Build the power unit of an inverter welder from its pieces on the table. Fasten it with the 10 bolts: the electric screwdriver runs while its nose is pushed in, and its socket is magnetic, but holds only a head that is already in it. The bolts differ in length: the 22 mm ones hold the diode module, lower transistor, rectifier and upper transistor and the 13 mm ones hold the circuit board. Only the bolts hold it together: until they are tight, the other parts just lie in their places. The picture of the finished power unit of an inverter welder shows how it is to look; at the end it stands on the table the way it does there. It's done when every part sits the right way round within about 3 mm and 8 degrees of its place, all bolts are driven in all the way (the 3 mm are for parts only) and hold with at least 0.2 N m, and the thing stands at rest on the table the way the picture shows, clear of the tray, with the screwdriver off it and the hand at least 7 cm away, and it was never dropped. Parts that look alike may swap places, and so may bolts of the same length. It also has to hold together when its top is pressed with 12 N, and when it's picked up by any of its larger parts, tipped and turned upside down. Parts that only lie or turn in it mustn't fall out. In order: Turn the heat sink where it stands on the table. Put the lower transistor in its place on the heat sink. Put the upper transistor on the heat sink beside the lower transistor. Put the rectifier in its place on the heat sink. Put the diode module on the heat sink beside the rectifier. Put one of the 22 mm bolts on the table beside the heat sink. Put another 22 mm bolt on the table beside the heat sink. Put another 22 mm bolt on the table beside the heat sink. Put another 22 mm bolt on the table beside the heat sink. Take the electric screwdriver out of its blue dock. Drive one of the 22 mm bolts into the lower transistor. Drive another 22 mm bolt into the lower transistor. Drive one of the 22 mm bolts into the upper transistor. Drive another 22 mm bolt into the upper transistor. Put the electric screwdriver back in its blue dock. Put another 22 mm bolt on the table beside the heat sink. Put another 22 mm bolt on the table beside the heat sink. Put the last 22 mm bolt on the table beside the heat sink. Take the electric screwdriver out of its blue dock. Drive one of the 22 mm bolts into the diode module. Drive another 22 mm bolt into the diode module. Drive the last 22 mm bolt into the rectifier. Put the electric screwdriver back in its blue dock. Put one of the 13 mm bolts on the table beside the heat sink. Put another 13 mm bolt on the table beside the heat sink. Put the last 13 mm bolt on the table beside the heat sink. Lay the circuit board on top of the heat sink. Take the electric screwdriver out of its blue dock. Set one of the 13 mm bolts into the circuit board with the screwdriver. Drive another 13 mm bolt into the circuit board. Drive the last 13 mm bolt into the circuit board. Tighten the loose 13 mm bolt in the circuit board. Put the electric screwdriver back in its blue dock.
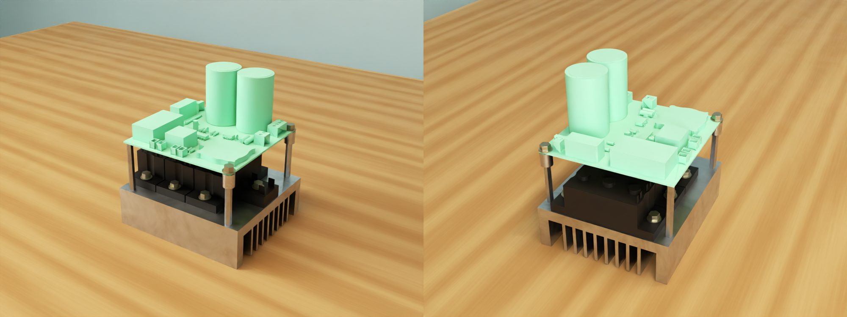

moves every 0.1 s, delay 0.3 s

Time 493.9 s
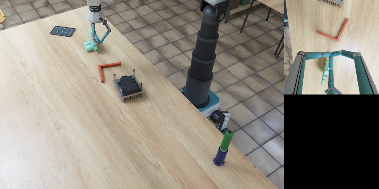C547 R443752584501600504400501494002t500489694i505501693m494501693e482676666

R472498535500540501500t500518494i477487491m523487491
R472498536500541501500t500529489i465480483m535480483
R472499535500541500500t500524491i472484486m528484486
R472498535501541500500t500517494i476488489m524488489
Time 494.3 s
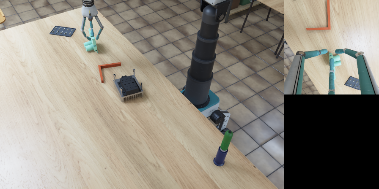C547 R433752596502600504408501540024t500479699i515509698m485509699e483675672

R472498535501540500500t500510497i484493494m516492494
R472497535501540501500t500506499i489496497m510495497
R472497535500540501500t500492504i509507504m491506504e500496504
R473498534500539501500t500493504
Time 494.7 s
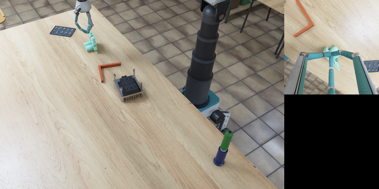C547 R423752607504600502437501578000t500493695i504500694m496501695e484674675

R476497531500535501500i507506503
R480497526500530501500
R485497519501523501500
R490498513501516500500m500501500
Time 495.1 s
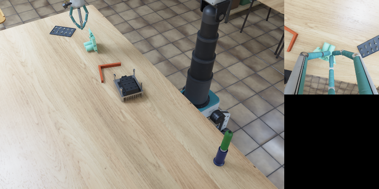C547 R413751619505600501479500598011t500487699i510505698m490505698e484673677

R495498507501509500500
hold
R501498501500502501500
hold
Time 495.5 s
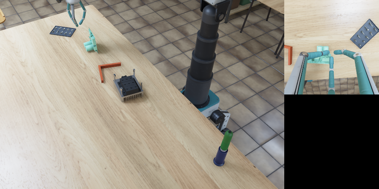C547 R406751626504600500509500600016t500486700i512508699m488507699e484673676

hold
hold
hold
B500496500
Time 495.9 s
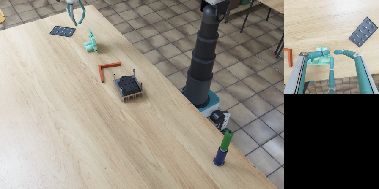C547 R405751627504600500513500599016t500486700i512508699m488507699e484673676

B500486500
B500474500
B500462500
B500452500
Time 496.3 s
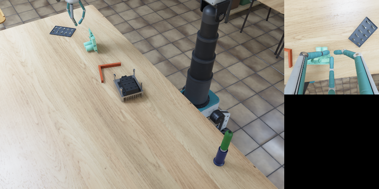C547 R405750628504600500513499599016t500486700i512508699m488507699e484673677

B501446500
B501445500
B500448500
B500452500
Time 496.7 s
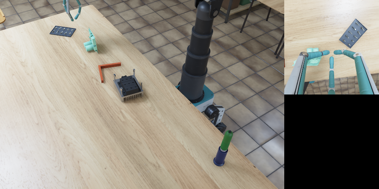C547 R396750642504600500513499599016t500486700i512508699m488507699e476673689

B501458500
B500466500
B500475500
B500485500
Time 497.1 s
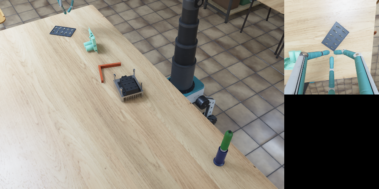C547 R382752664504600499513501599016t500486700i512508699m488507699e463673709

hold
hold
hold
hold
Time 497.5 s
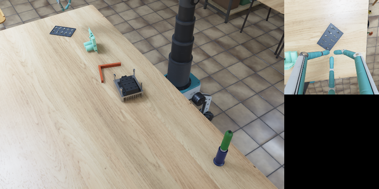C547 R378751669504600500513500599016t500486700i512508699m488507699e457673718

hold
hold
hold
hold
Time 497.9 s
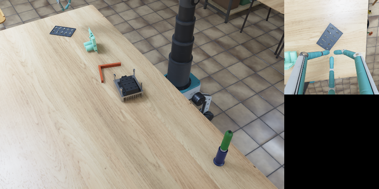C547 R378751669504600500513500599016t500486700i512508699m488507699e457673719

hold
hold
hold
hold
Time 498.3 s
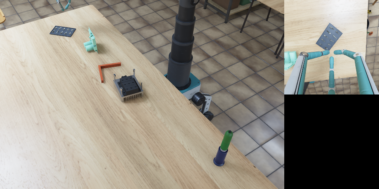C547 R378751670504600500513500599016t500486700i512508699m488507699e457673719

hold
R502500500
R502504500
R502511499
R502520499
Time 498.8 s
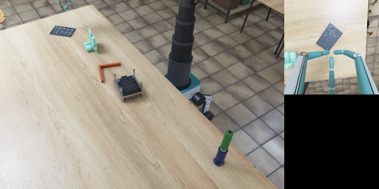C547 R378751670504600500513500599016t500486700i512508699m488507699e457673719

R502530499
R503539499
R503543499
R503541499
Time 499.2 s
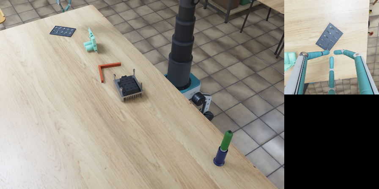C547 R378754670504600500513500599016t500486700i512508699m488507699e457674718

R503535499500500501500
R503526499
R503516499
R502508500
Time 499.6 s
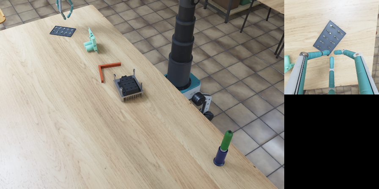C547 R378768669504600500513500599016t500486700i512508699m488507699e458679714

hold
hold
hold
hold
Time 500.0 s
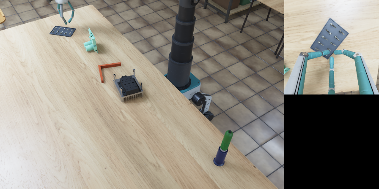C547 R379776669504600500513500599016t500486700i512508699m488507699e459682712

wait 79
R499502498
R495506496500501500500
R489512493500502500500
R484517492500503500500
R486519492
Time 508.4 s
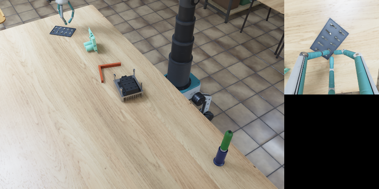C547 R378776669504600500513500599016t500486700i512508699m488507699e459682712

R491518495
R497514497
R500512499
R501508500
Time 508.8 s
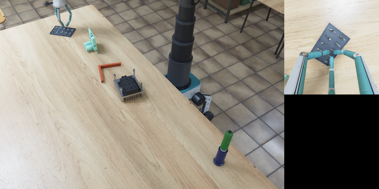C547 R374782667504600499516500599016t500486700i512508699m488507699e457684701

R502505499
hold
hold
R502501501t500499500i501499500
